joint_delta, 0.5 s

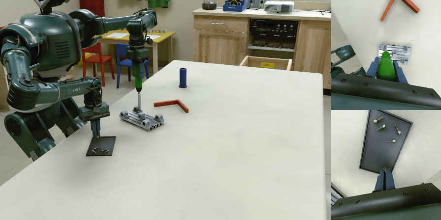R joints 72 48 -99 128 66 -80 -61, 315 -155 29, 0 0 -100, -59 -81 0, 3. L joints 96 39 -89 118 96 -92 -41, 379 117 203, 0 0 -100, 87 -50 0, 36. Torso joints 354. Base. Camera 1052 -1245 682, -34 85 -39, 93 37 -1

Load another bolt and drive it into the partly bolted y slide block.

R544469516560448475469497 L494502497502493506499490
